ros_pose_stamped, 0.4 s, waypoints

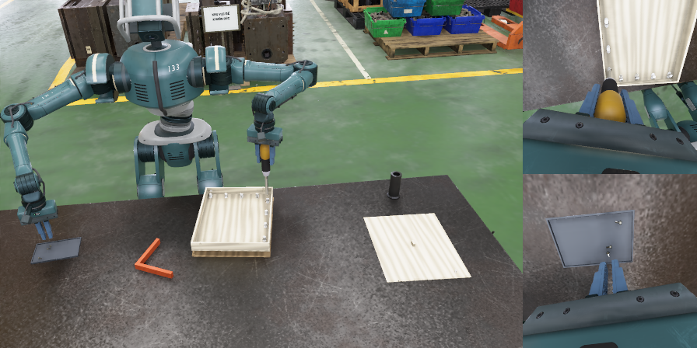R 477 -394 47, 0 -1 -100, 26 -96 1, 10. L 365 359 209, 2 -1 -100, -41 -91 0, 36. Base. Camera 1708 281 1035, -84 4 -55, 7 100 -4
right_pose: {position: {x: 0.4771, y: -0.3941, z: 0.0473}, orientation: {x: 0.991, y: 0.133, z: 0.000, w: 0.004}}
right_gripper: {position: 0.0095}
left_pose: {position: {x: 0.3650, y: 0.3589, z: 0.2088}, orientation: {x: 0.977, y: -0.212, z: 0.010, w: 0.004}}
left_gripper: {position: 0.0358}
base: {forward: 0.0000, left: 0.0000, turn_left: 0.000}

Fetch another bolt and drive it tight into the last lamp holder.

right_pose: {position: {x: 0.4769, y: -0.3942, z: 0.0473}, orientation: {x: 0.991, y: 0.133, z: 0.000, w: 0.004}}
right_gripper: {position: 0.0098}
left_pose: {position: {x: 0.3654, y: 0.3590, z: 0.2068}, orientation: {x: 0.977, y: -0.212, z: 0.009, w: 0.003}}
left_gripper: {position: 0.0002}
base: {forward: 0.0000, left: 0.0001, turn_left: 0.000}
